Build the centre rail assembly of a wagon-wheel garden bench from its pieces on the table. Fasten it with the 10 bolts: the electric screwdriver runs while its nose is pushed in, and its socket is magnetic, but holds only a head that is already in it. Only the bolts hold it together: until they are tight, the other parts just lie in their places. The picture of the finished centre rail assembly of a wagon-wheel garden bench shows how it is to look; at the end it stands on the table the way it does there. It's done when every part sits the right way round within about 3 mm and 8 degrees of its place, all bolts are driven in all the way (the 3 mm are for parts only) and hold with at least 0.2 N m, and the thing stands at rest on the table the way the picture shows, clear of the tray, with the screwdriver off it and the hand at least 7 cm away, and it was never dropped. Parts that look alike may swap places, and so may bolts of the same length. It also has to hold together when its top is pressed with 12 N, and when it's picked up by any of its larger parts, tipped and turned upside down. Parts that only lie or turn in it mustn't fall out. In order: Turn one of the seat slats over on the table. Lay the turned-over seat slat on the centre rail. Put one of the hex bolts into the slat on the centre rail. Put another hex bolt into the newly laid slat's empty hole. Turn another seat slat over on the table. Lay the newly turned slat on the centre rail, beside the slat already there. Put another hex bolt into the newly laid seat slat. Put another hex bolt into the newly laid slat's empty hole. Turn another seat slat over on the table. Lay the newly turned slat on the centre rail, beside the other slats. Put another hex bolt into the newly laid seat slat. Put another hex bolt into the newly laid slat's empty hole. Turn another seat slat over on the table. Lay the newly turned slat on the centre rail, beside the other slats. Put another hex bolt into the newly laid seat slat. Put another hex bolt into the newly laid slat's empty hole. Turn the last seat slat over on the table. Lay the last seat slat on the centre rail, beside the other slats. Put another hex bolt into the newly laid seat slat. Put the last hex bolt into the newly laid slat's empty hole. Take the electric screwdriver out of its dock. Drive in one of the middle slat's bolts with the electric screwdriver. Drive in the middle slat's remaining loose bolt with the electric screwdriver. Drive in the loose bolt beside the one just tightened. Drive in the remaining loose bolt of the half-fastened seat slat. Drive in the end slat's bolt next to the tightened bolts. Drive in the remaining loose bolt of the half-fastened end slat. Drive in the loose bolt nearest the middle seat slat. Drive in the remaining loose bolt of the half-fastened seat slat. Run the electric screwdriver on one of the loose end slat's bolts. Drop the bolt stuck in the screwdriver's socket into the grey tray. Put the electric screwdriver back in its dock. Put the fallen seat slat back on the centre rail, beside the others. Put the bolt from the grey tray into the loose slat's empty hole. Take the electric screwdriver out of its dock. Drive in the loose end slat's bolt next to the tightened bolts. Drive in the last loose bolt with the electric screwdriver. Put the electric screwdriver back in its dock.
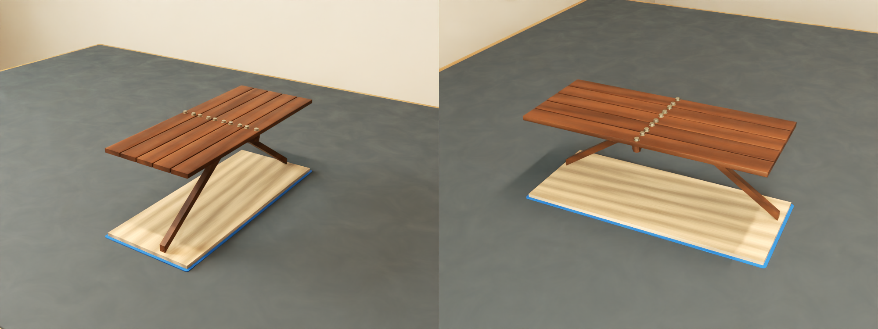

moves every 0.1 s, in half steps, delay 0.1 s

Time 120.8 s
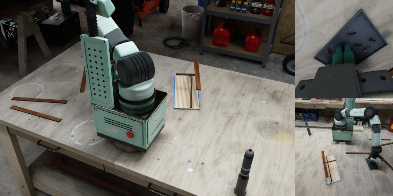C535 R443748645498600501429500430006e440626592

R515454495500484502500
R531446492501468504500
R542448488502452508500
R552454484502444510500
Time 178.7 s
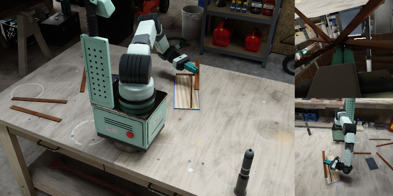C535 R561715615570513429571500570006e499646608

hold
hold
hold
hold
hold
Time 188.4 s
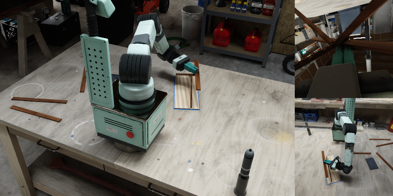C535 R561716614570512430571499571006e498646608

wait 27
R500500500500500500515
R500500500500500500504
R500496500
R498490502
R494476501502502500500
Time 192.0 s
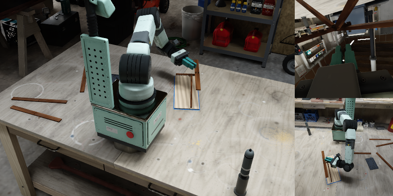C535 R554707613562521424578494562010e497635606

R409488475540546504500
R406498476541546500500
R406506478540546498500
R407512482538548499500
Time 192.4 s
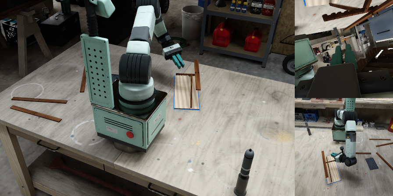C535 R538705608540541418592483536010e497624603

R405516486536548499500
R410516489535548499500
R412516489534550497500
R418516490534550495536
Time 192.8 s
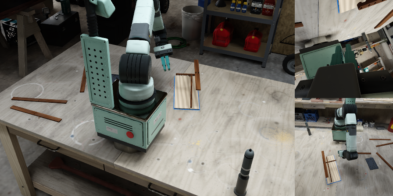C535 R519708605513562423597477499010e496613598

R419516492534550495500
R419516494534550495500
R423514493531550494500
R424516495531552492500
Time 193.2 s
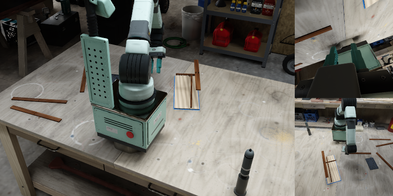C535 R502712603491579439589479460040e495602592

R428520498531550490500
R427524500528552486500
R427524500526552485500
R427526500523554483500
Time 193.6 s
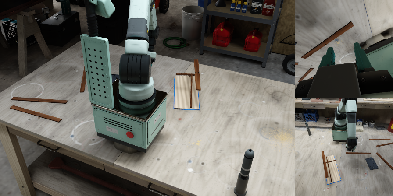C535 R487716603480590462566483427046e491593585

R427530500523554481500
R429532500519554482500
R424534499517556480500
R424536497515558481500
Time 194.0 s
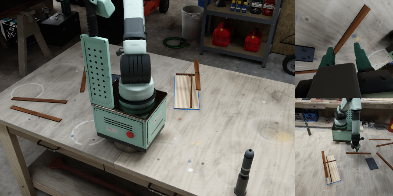C535 R472723602482597483531490405046e482590582

R422540495513558481500
R424542495509558482500
R422546497507558482500
R430548498505552483500
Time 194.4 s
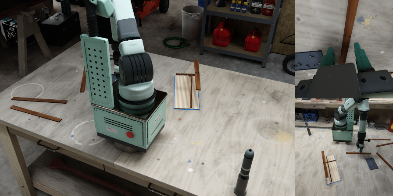C535 R456731601492600497488496401046e464593582

R448548496504540487500
R466542494503524493500
R484532499502512498500
R494520501
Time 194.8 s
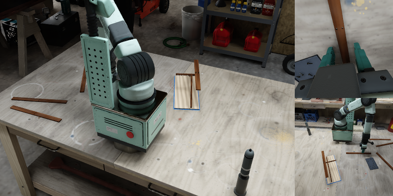C535 R446741601500600500463500407046e445602581

hold
hold
hold
hold
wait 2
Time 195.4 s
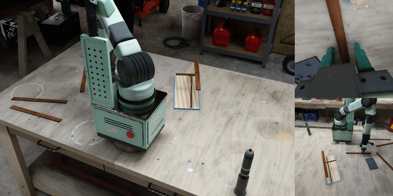C535 R446742601500600500463500407046e445604583

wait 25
R500500500500500500491
R495502503
R487502509
R470504514
R455508519
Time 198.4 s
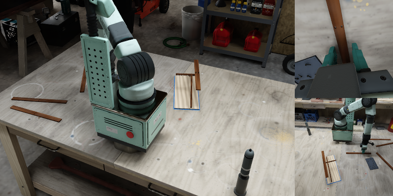C535 R444742602500600500463500407037e444604582

R438512527
R429514532
R431516530
R440520526
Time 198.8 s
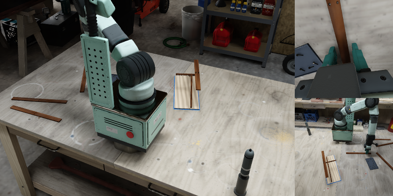C535 R431745608500600500463500407037e428612575

R455520519500500500500
R474516511
R489510506
hold
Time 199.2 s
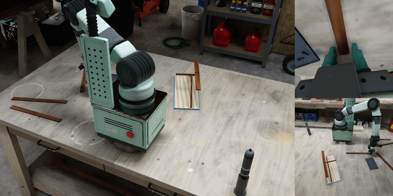C535 R423748611500600499463499407037e424617574

R500500500
hold
hold
hold
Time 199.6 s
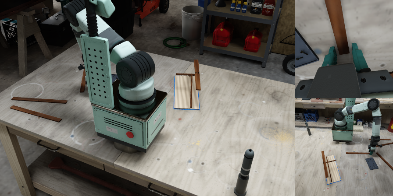C535 R423749611500600500463500407037e423617574

hold
R498502500
R498504502
R498506502
R500506502
hold
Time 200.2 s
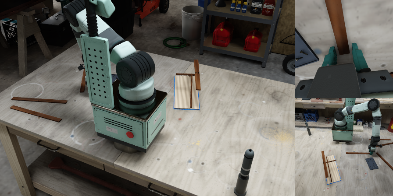C535 R422750611500600500463500407037e423618574

R500504500
R500500500
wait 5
R498500500500500500463
hold
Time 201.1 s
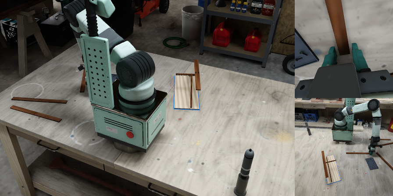C535 R423750611500600500463500407037e423618575

R500500500
hold
hold
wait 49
R500492500500500502500
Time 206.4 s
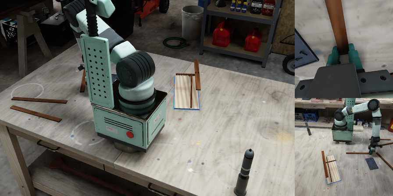C535 R422750611500600500463500407023e423618575

R500482500503500505500
R500464502504500511500
R500444502507500517500
R498420502509500525500
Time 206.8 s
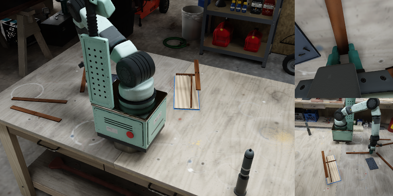C535 R422745612494600502463500407023e427614576

R499402506510500529500
R502392518512500532500
R503390528513500534500
R505388546514500538500
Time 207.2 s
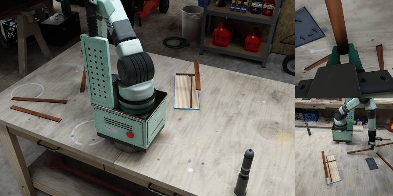C535 R422722615470595512463500407023e460592579

R503392558514500540500
R504396571516500540500
R505400576516502540500
R505406585516502542500
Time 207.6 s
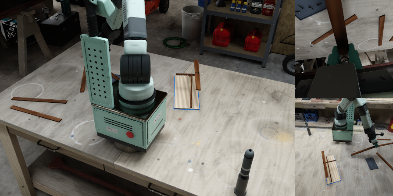C535 R423702626449584520463500407023e481587579

R502416591518502541500
R501424596518500541500
R503424599519502543500e569542527
R504426603517502544500
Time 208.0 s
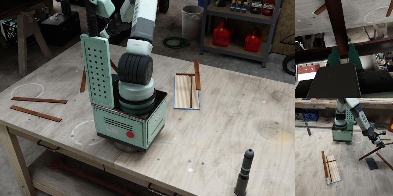C535 R423685645428562530462500407023e498590580

R507430607519502545500
R511446606522502549500
R523462608523502555500
R545486591526502560500
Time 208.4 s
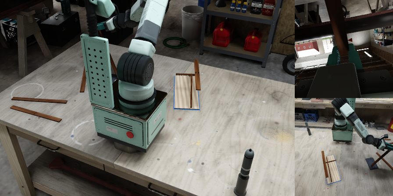C535 R425672667412530538461500408023e510602588

R566508564527502562500
R587530526525504556500
R598542493522502549500
R600542470516500538500
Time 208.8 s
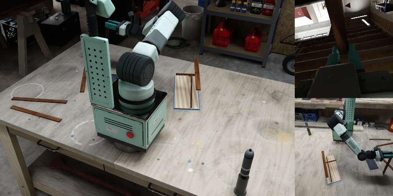C535 R440674678410486541459501409023e524631597

R600542460509498525500
R597542454501498504500
R599550452493500483500
R599558454482500463500
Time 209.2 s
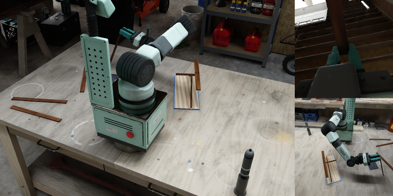C535 R461682670413472539459500409024e537645592

R592560461478498451500
R585566465474498442500
R577570466471498438500
R565568469469500437500
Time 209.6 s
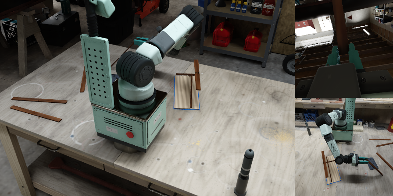C535 R480695662409509541459500409024e543631584

R560564474471500436500
R557566477471500436500
R551570480471500436500
R545574481471500436500
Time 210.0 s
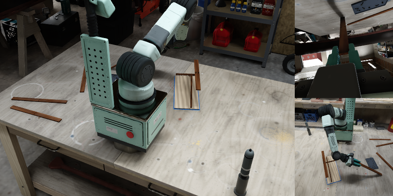C535 R493709656423555534459500409024e534615583

R539574482471500436500
R535578481471500438500
R531584482471500438500
R526592485471500438500
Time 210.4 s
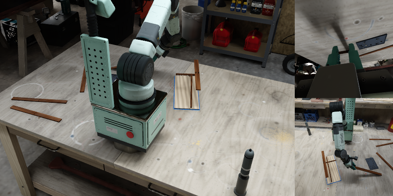C535 R501724652455587520459500409024e517609590

R520594488472500440500
R514590489478500449500
R509582492484498462500
R505562495489500476500
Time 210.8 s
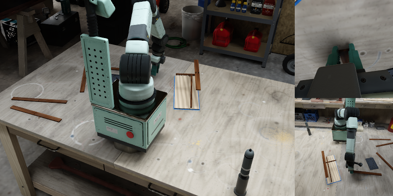C535 R506742650491600504459500409024e493618601

R501540496493500485500
R500520498496500493500
hold
hold
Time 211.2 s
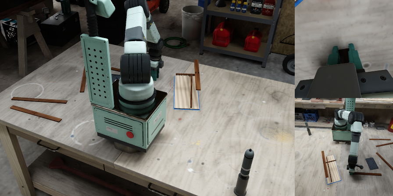C535 R506749650500600500459500409023e484626604

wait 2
R500502500498498498500
hold
R500500500500500500514
R500500500
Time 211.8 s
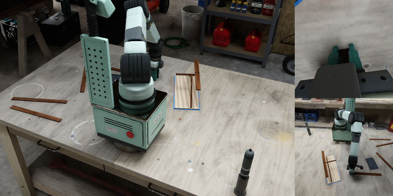C535 R506750650500600499459499409023e484627605

hold
hold
R494498501
R487498505
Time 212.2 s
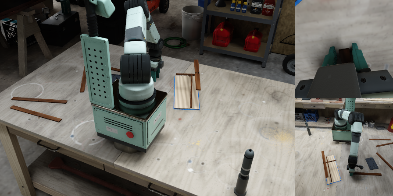C535 R506750650500600500459500409037e484627605

R474496511
R459494518
R440494528
R425498535
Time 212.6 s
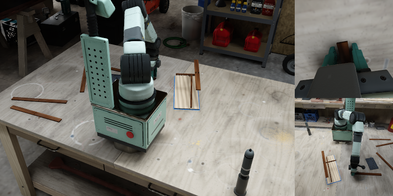C535 R501749652500600500459500409037e480627605

R424500538
R435500531
R452500524
R471502516
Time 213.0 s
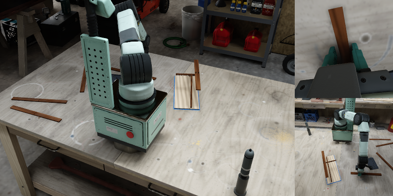C535 R485748659500600500459500409037e469632605

R485502509
hold
R498500500
hold
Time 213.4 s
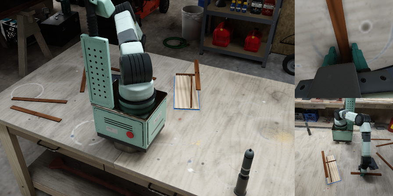C535 R482749661500600500459500409037e468633605

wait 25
R502502500
R504504499500498500500
R504506497
hold
